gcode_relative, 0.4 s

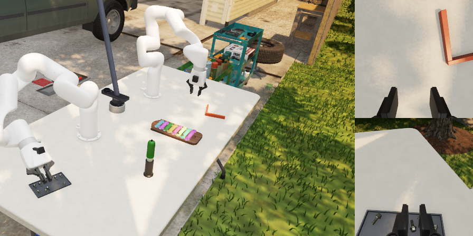R 188 -748 65, 83 -25 -50, -28 -96 1, 15. L 390 302 150, 0 0 -100, 100 4 0, 45. Camera 1059 -1474 1010, -35 80 -49, 88 46 12

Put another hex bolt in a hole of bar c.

T1 G91 G1 X4.4 Y4.3 Z8.8 A-0.3 B0.7 C-16.5 S15.2
